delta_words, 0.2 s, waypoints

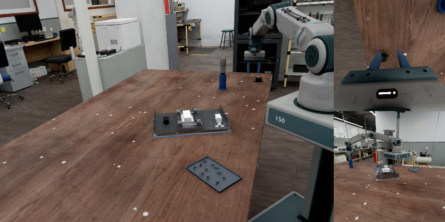R 482 424 1464, 0 100 1, -96 0 29, 46. Base. Camera 497, -3 40 92, 100 7 0

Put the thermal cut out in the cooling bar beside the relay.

R right 36 up 2 away 19 tipaway 9 ccw 7 tipright 2 B500500500
